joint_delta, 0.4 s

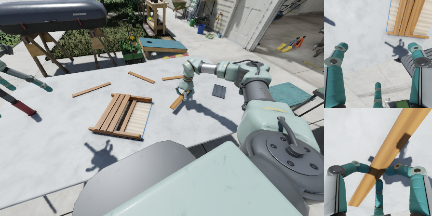R joints 80 57 -95 80 -120 90 -29, 523 -429 803, 0 0 -100, -90 -44 0, 36, tips 0 -30 133, 19 15 131, -19 15 131. L joints 120 38 -109 77 -107 118 -94, 553 281 1098, 0 0 -100, 0 -100 0, 142, tips 0 82 147, 71 -41 147, -71 -41 147. Torso joints 330. Base. Head -27 51. Camera 95 -36 1359, 56 -29 -77, -45 -89 0

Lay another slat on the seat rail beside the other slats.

R547445510536497542511485t500508497i498495498m503495498 B500500500 E501500
